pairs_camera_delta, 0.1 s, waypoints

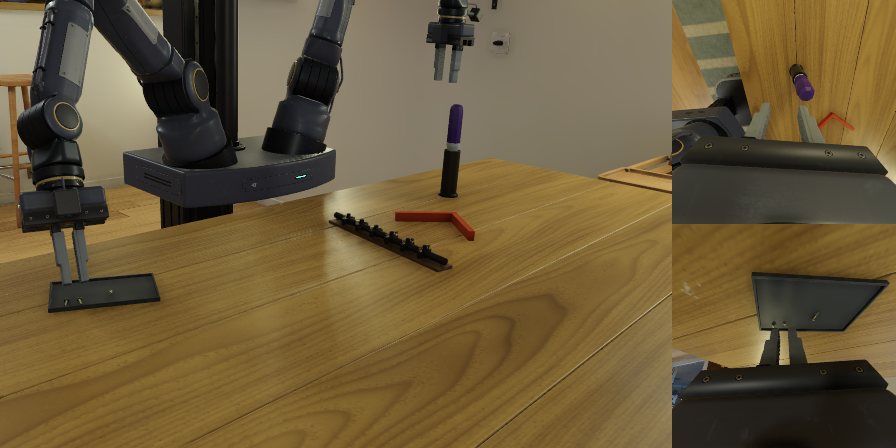R -366 72 905, 22 96 -15, 86 -12 50, 11. L 260 -350 1531, -6 95 30, 58 28 -76, 38. Base. Camera 397, 5 -95 -30

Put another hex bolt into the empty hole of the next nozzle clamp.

R: position x=+0 y=+0 z=+0 rotation rx=+0.2 ry=-0.8 rz=+0.2 grip=+3 | L: position x=+0 y=+0 z=+0 | base forward=+0 left=+1 turn_left=+0.0
